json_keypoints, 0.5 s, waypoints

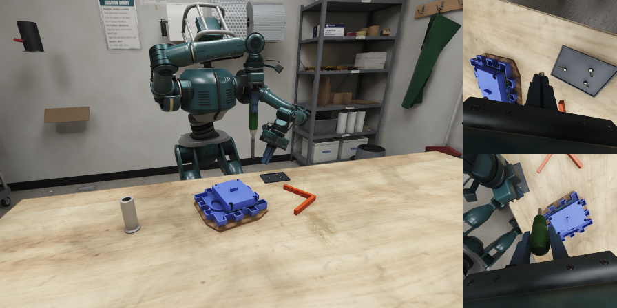R 461 0 324, 0 0 -100, 95 -33 0, 30. L 424 82 91, 2 -46 -89, 19 87 -45, 3. Base. Camera 1174 -435 466, -84 41 -35, 44 90 -2
{"right": {"points": [461.0, 0.7, 444.4, 437.3, 8.7, 324.4, 484.8, -7.7, 324.5]}, "left": {"points": [422.5, 138.0, 197.6, 426.4, 92.1, 86.3, 422.3, 72.5, 96.5]}, "base": [0.0, 0.0, 0.000]}

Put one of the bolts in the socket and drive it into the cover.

{"right": {"points": [460.8, 0.2, 445.0, 451.4, 3.6, 325.0, 470.3, -2.9, 325.1]}, "left": {"points": [432.8, 153.2, 182.5, 432.0, 77.6, 88.8, 442.3, 65.3, 100.7]}, "base": [0.1, 0.1, 0.000]}
